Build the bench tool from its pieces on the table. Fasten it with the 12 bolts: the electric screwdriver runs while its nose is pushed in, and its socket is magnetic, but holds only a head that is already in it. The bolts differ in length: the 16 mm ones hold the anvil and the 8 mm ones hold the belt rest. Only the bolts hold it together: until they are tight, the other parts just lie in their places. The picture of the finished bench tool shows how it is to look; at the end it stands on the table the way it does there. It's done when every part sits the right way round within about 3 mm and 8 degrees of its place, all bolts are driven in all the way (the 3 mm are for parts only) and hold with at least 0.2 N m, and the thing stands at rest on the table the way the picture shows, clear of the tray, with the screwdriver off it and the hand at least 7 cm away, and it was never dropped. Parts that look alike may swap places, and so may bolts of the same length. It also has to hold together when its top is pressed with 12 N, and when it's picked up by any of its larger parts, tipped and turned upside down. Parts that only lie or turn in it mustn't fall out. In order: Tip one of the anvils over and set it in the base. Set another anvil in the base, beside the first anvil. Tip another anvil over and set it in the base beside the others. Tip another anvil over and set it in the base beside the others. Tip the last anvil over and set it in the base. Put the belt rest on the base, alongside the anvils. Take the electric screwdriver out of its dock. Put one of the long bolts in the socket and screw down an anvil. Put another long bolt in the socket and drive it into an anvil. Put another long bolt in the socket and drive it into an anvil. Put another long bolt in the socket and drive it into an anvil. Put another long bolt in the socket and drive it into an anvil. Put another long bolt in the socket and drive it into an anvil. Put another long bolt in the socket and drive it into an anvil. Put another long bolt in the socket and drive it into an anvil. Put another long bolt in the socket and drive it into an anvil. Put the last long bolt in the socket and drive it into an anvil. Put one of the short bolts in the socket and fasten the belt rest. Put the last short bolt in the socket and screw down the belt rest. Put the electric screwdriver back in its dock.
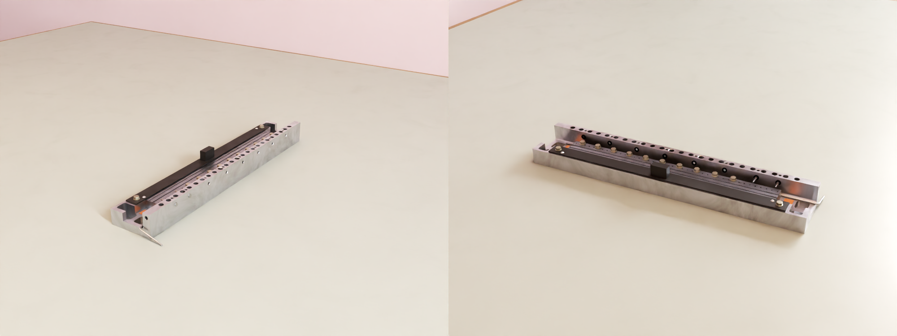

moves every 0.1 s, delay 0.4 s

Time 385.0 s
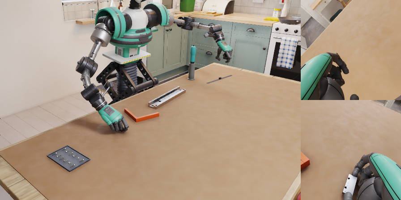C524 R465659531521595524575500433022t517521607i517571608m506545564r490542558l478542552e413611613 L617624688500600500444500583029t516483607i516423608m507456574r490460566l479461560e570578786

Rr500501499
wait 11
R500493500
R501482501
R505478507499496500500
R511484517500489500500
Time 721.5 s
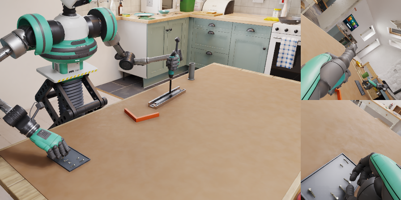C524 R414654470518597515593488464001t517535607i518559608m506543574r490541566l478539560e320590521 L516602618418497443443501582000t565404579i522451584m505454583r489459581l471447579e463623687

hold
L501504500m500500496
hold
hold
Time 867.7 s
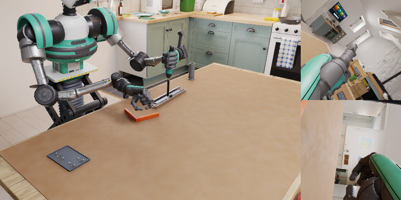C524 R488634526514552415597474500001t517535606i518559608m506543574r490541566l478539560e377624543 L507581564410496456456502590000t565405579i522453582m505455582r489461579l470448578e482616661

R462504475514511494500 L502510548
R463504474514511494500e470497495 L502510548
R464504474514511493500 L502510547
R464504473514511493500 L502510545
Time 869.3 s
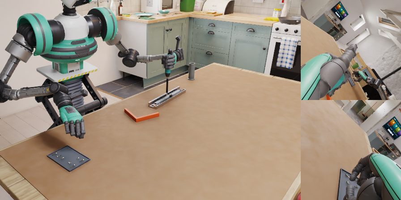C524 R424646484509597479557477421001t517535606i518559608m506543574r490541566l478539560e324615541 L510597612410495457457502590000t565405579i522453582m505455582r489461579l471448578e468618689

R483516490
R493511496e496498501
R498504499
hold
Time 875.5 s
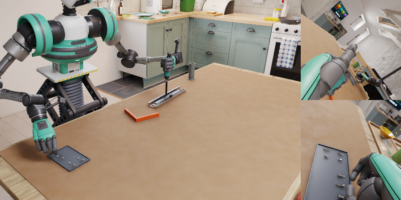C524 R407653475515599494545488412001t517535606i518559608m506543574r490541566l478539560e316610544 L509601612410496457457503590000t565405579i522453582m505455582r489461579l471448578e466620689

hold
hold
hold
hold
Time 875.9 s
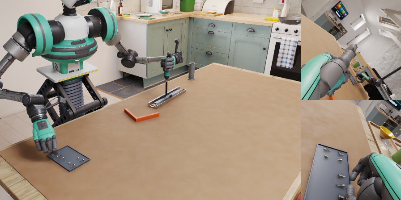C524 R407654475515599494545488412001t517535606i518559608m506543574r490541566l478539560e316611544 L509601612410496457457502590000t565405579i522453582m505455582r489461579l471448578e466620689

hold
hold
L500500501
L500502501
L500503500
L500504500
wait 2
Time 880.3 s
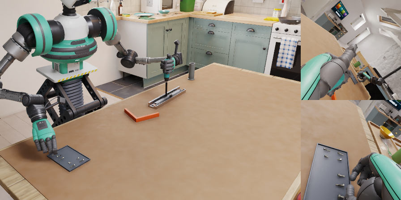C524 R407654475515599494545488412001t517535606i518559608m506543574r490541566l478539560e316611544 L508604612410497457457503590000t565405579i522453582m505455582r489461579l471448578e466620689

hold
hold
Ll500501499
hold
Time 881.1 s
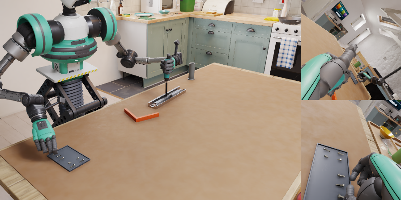C524 R407653475515599494545488412001t517535606i518559608m506543574r490541566l478539560e316611544 L508604613410497457457503590000t565405579i522453582m505455582r489461579l471449578e466620689

hold
Le491516474
hold
hold
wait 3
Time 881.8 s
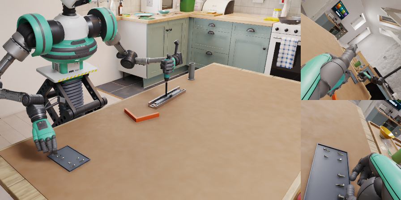C524 R407653475515599494545488412001t517535606i518559608m506543574r490541566l478539560e316611544 L508604613410497457457503590000t565405579i522453582m505455582r489461579l471449578e464624682

hold
hold
hold
hold
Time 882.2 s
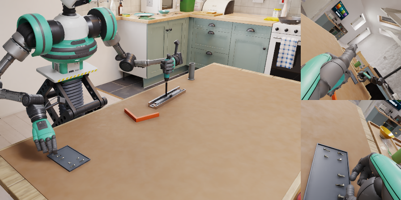C524 R407653475515599494545488412001t517535606i518559608m506543574r490541566l478539560e316611544 L508604613410497457457503590000t565405579i522453582m505455582r489461579l471449578e464624682

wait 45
R501502501
R501503501
R503504501
R504504501
R505504501
R505504501
R504504501
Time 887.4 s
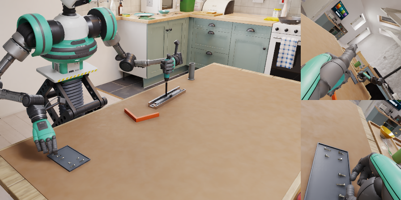C524 R407654475515599494545488412001t517535606i518559608m506543574r490541566l478539560e316611544 L508604613410497457457503590000t565405579i522453582m505455582r489461579l471449578e464624682

R503504501
R502504501
R501504501
R500503500
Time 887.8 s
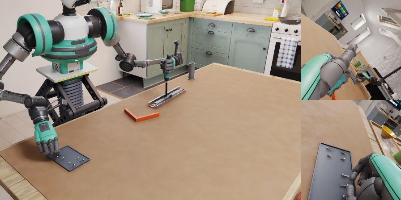C524 R409657475515599494545488412001t517535606i518559608m506543574r490541566l478539560e317612544 L508604613410497457457503590000t565405579i522453582m505455582r489461579l471449578e464624682

R500503500
R500503500
R501504501
R501499500 L501500500500500500500
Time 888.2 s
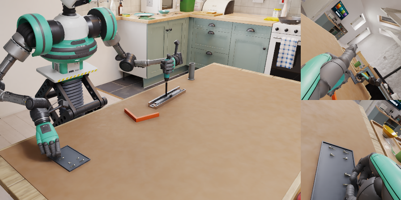C524 R409658476515599494545488412001t517535606i518559608m506543574r490541566l478539560e318613545 L508604613410497457457503590000t565405579i522453582m505455582r489461579l471449578e464624682

hold
hold
hold
R500500500
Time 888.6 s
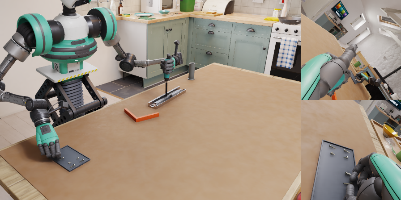C524 R409659476515599494545488412001t517535606i518559608m506543574r490541566l478539560e318613545 L508604613410497457457503590000t565405579i522453582m505455582r489461579l471449578e464624682

hold
hold
hold
hold
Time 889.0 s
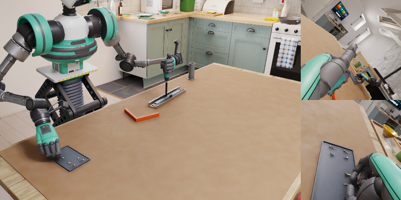C524 R409658476515599494545488412001t517535606i518559608m506543574r490541566l478539560e318613545 L508603613410497457457503590000t565405579i522453582m505455582r489461580l471449578e464624682

hold
R500497501
R501493502
R501490501
R501487500
R500490500
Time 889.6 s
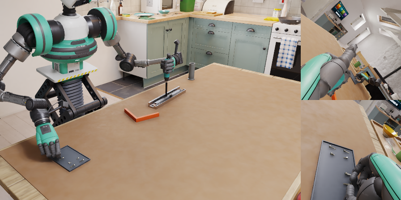C524 R409658476515599494545488412001t517535606i518559608m506543574r490541566l478539560e318613545 L508603613410497457457503590000t565405579i522453582m505455582r489461580l471449578e464624682

hold
hold
hold
hold
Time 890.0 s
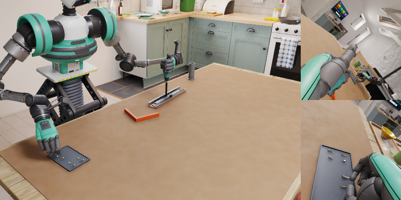C524 R409653476515599494545488412001t517535606i518559608m506543574r490541566l478539560e317612544 L508603613410497457457503590000t565405579i522453582m505455582r489461580l471449578e464624682

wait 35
L501495500
L501477500
L501465500
L500471500
L500485500
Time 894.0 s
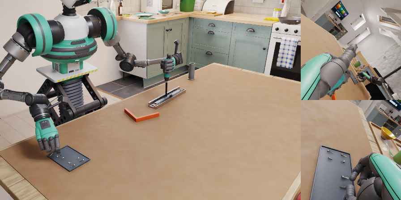C524 R409654476515599494545488412001t517535606i518559608m506543574r490541566l478539560e317612544 L508603613410497457457503590000t565405579i522453582m505455582r489461580l471449578e464624682

L500494500
hold
hold
hold
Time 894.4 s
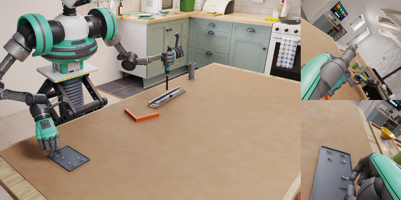C524 R409653476515599494545488412001t517535606i518559608m506543574r490541566l478539560e317612544 L509592612410497457457503590000t565405579i522453582m505455582r489461579l471449578e467622683

hold
hold
hold
hold
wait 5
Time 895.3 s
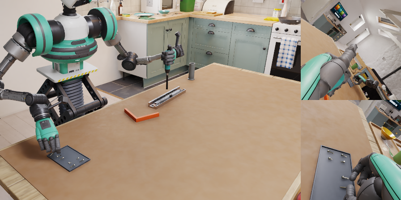C524 R409654476515599494545488412001t517535606i518559608m506543574r490541566l478539560e317612544 L509592612410497457457503590000t565405579i522453582m505455582r489461579l471449578e467622683

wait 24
R500499500
R500491499
R501481499500499500500
R508481497501494499500
R517488495502487498500
R521496493502483498500
R521500492502482498500
R521502492502482498500
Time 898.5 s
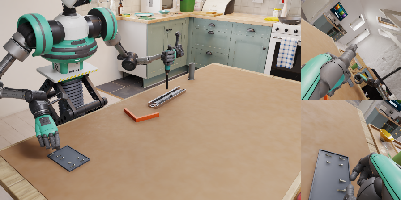C524 R411648475516599495549488413001t517535606i518559608m506543574r490541566l478539560e317610541 L509592613410497457457503590000t565405579i522453582m505455582r489461579l471449578e467622683

R521502492502482497500
R521502491502482497500
R522502490502483497500
R522503490502483497500
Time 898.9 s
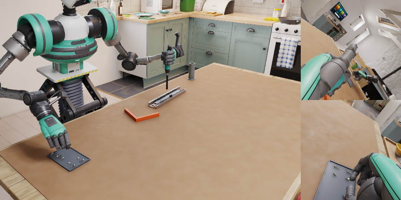C524 R420647473518598503569490429001t517535606i518559608m506543574r490541566l478539560e321605531 L509592612410497457457503590000t565405579i522453582m505455582r489461579l471449578e467622683

R520506492502483498500
R513511494501488498500
R505515495
R500512497500499499500
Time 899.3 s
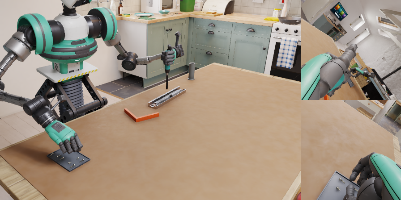C524 R431649469519597512587489451001t517535606i518559608m506543574r490541566l478539560e331604524 L509592612410497457457503590000t565405579i522453582m505455582r489461579l471449578e467622683

hold
hold
hold
hold
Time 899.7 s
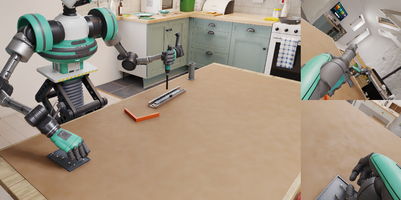C524 R433654467520597515590488458001t517535606i518559608m506543574r490541566l478539560e338607523 L509592612410497457457503590000t565405579i522453582m505455582r489461579l471449578e467622683

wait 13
R500500500
R500502501
R500504501
R501505502
R501505503
R501505503
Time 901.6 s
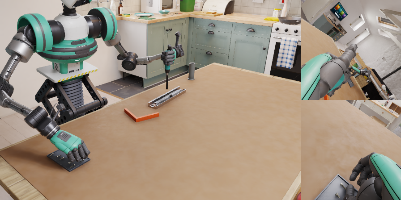C524 R433655467520597515590488458001t517535606i518559608m506543574r490541566l478539560e338607523 L509592612410497457457503590000t565405579i522453582m505455582r489461579l471449578e467622683

R502504502
R501503501
R500503500
R499504500500500501500
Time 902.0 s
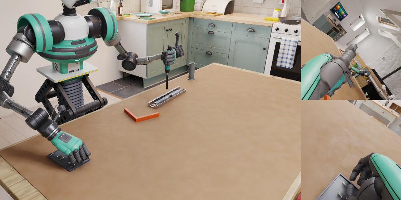C524 R434657468520597515590488458001t517535606i518559608m506543574r490541566l478539560e338608524 L509592612410497457457503590000t565405579i522453582m505455582r489461579l471449578e467622683

R499504500
R499503500
R500502500
R500502500
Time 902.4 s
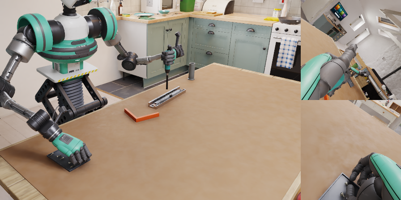C524 R434658468520597515590488458001t517535606i518559608m506543574r490541566l478539560e339609524 L509592612410497457457503590000t565405579i522453582m505455582r489461579l471449578e467622683

R499503501
R499499500
hold
R500500500
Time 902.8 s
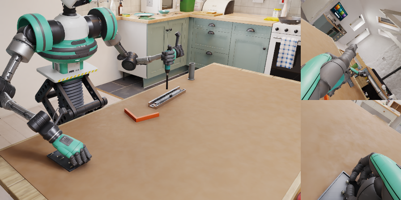C524 R434659468519597515590489458001t517535606i519559608m506543574r490541566l478539560e339609524 L509592613410497457457503590000t565405579i522453582m505455582r489461579l471449578e467622683

hold
hold
hold
Ri499500500
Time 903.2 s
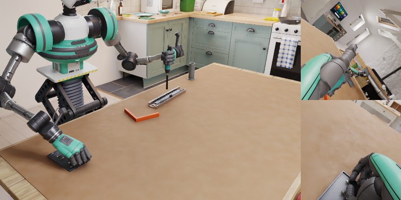C524 R434659468519597515590489458001t517535606i518559608m506543574r490541566l478539560e339609524 L509592613410497457457503590000t565405579i522453582m505455582r489461579l471449578e467622683

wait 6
R500501500t500501500i500498500
Rt500504500i500495500
hold
Rt500503500i500495500
Rt500502500i500495500
Rt500503500
Rt500504500i500498500
Rt501504497i501495497m500501500r500500499
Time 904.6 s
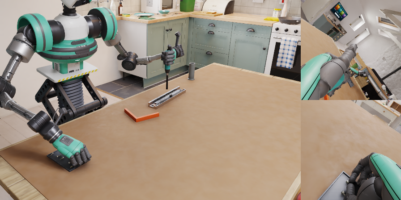C524 R434660468519597515590489458000t517539606i519554608m506543574r490541566l478539560e339609524 L509592613410497457457503590000t565405579i522453582m505455582r489461579l471449578e467622683

Rt502510493i503489493m500500497r500500497l501500498
Rt503515489i504484488
Rt502516489m500500497r500500497l501500497
R499501500m500500497r500500497
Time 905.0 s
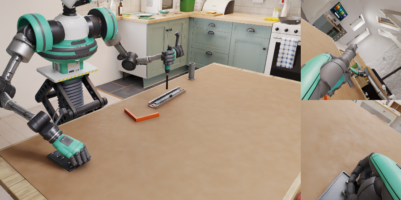C524 R434660468519597515590489458000t517540607i519553609m506543574r490541566l478539560e339609524 L509592613410497457457503590000t565405579i522453582m505455582r489461579l471449578e467622683

Rm500500497r500500497l500500498
Rm500500497r500500497l500500498
Rm500500497l500500498
R500500500m500500497r500501497l500501498
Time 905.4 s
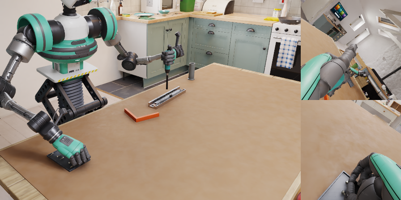C524 R434660468519597515590489458000t518540606i519552608m506543569r490541562l479539556e339609524 L509592613410497457457503590000t565405579i522453582m505455582r489461579l471449578e467622683

Rm500500497l500501498
R500501500m500501498r500501498l500501498
Rm500501498r500501498l500501498
hold
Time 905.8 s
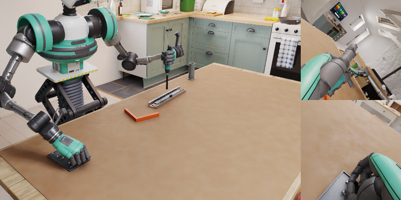C524 R434660468519597515590489458000t518540606i519552608m506543566r490541559l479540554e339609524 L509592613410497457457503590000t565405579i522453582m505455582r489461579l471449578e467622683

Rm500501499r499501499l500501499
R500500500r499501499
hold
R500501500
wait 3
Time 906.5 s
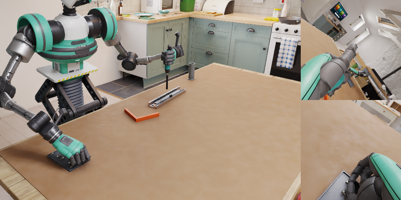C524 R434660468519597515590489458000t518540606i519552608m506545563r490543556l478542551e339609524 L509592613410497457457503590000t565405579i522453582m505455582r489461579l471449578e467622683

hold
hold
Re505510507
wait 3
R500500500
R500497500
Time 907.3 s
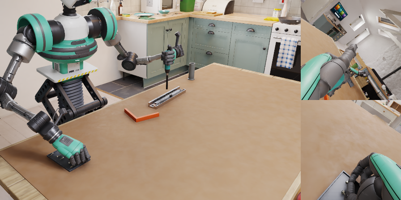C524 R434660468519597515590489458000t518540606i519552608m506545563r490543556l478542551e341611526 L509592613410497457457503590000t565405579i522453582m505455582r489461579l471449578e467622683

R500493500
R500489500
R499488500i504484488
R499489500
R499491500
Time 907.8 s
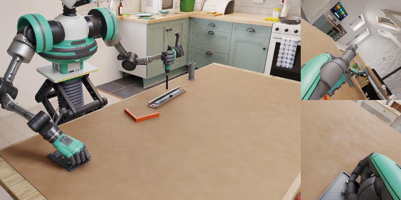C524 R434658468519597515590489458000t518540606i519552608m506545563r490543556l478542551e340611526 L509592612410497457457503590000t565405579i522453582m505455582r489461579l471449578e467622683

hold
R500498500
hold
hold
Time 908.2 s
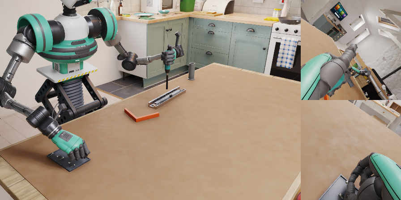C524 R433654468519597515590489458000t518540606i519552608m506545563r490543556l478542551e339610525 L509592612410497457457503590000t565405579i522453582m505455582r489461579l471449578e467622683

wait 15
R500499500 L499499500
R500490500 L494496493
R501479502501500499500 L488493483500502500500
R504478506504500498500 L481489472500503500500
R507484511508500496500t502515490 L477486463500503499500
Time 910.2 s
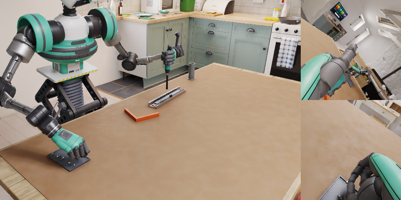C524 R434653468519597515590489458000t518540606i519552608m506545563r490543556l478542551e339610525 L509592612410497457457503590000t565405579i522453582m505455582r489461579l471449578e467622683

R509490515511500495500 L476485458500503499500
R509494516511500494500 L476485458500503500500
R510496516511500494500 L475486459501503500500
R510497516512499494500 L473486459501503499500
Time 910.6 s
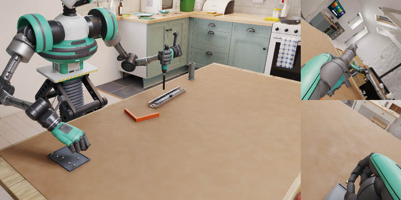C524 R436645472523595522590488457000t518540606i519552608m506545563r490543556l478542551e339608524 L500587599408496461461503592000t565405579i522453582m505455582r489461579l471449578e467624679

R510496515512499494500 L472486458500503499500
R509495515511500495500 L472487458500502500500
R508494515511500495500 L472485458500502500500
R508494516511500494500 L472483459500503500500
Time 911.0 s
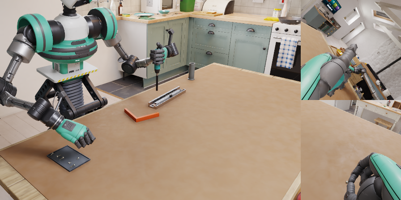C524 R440643479530588536589488456000t518540606i519552608m506545563r490543556l478542551e341611525 L491582583406496466466503594000t565405579i522453582m505455582r489461579l471449578e470624670

R508495517511500494500 L472483459501503500500
R509496517511499494500 L472485459501502499500
R510495516512499494500 L473485458500502499500
R510495516512500494500 L473486458500503500500
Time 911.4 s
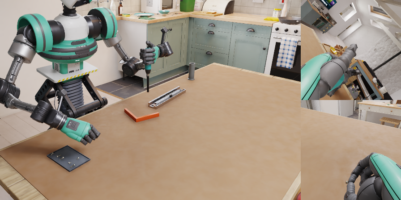C524 R445641487537577552588489454000t518540606i519552608m506545563r490543556l478542551e343614527 L477575563404496472472503596000t565405579i522453582m505455582r489461579l471449578e472624659

R509496516511500495500 L473486458500503500500
R508496516511500495500 L472486459500502499500e511483474
R508495516511500494500 L473486460500502499500e517478479
R509495516511500494500 L476488462501502500500e517476479
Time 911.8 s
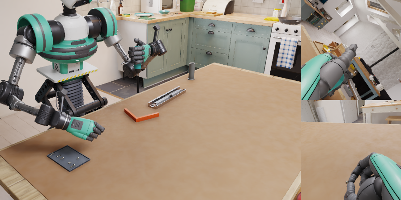C524 R449638494543563564587489452000t518540607i519552608m506545563r490543556l478542551e346617530 L466569545403495477477503597000t565405579i522453582m505455582r489461579l471449578e474621644

R510495517511499495500 L484497471501501500500e513481486
R511495517511499495500 L493507484500500499500e510489497
R511496518511500494500 L499508494
R510497518511500494500 L501503499
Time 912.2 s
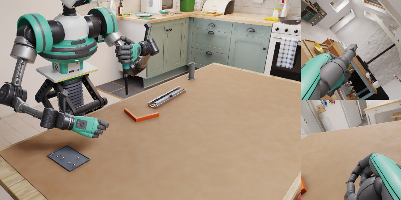C524 R453636502547548574586490451000t518540607i519552608m506545563r490543556l478542551e348620534 L454564529402495482482503598000t565405579i522453582m505455582r489461579l471449578e479613633

R509496517511500494500
R509496517511500495500
R510496517511500495500
R511496517511500494500i504484487
